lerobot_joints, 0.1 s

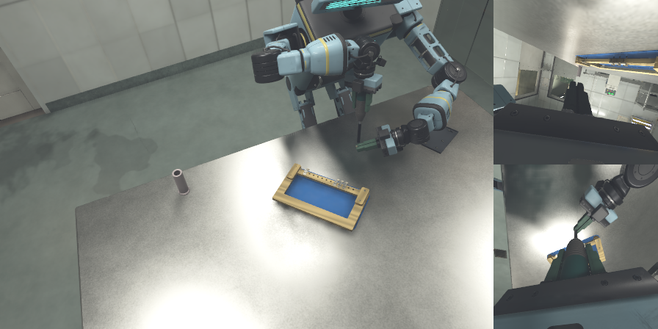R joints 150 34 -96 115 107 -91 -41, 443 -127 274, 16 -5 -99, 85 51 11, 36. L joints 95 14 -79 76 133 -52 102, 476 -134 99, -34 -89 -31, 93 -36 0, 2. Torso joints 357. Base. Camera 1320 -745 1197, -65 14 -75, 33 93 -12
{"right_j1.pos": 149.9, "right_j2.pos": 34.2, "right_j3.pos": -96.0, "right_j4.pos": 115.2, "right_j5.pos": 107.4, "right_j6.pos": -90.9, "right_j7.pos": -40.9, "right_grip.pos": 33, "left_j1.pos": 94.8, "left_j2.pos": 13.9, "left_j3.pos": -79.4, "left_j4.pos": 76.1, "left_j5.pos": 133.2, "left_j6.pos": -52.1, "left_j7.pos": 101.8, "left_grip.pos": 2, "t1.pos": 357.3, "forward.pos": 0.0, "left.pos": 0.0, "turn_left.pos": 0.0}

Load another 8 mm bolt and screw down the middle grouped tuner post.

{"right_j1.pos": 149.6, "right_j2.pos": 34.6, "right_j3.pos": -96.1, "right_j4.pos": 115.2, "right_j5.pos": 107.0, "right_j6.pos": -90.8, "right_j7.pos": -41.3, "right_grip.pos": 0, "left_j1.pos": 94.8, "left_j2.pos": 13.9, "left_j3.pos": -79.4, "left_j4.pos": 76.2, "left_j5.pos": 133.2, "left_j6.pos": -52.1, "left_j7.pos": 101.8, "left_grip.pos": 0, "t1.pos": 357.3, "forward.pos": -0.1, "left.pos": -0.2, "turn_left.pos": 0.0}
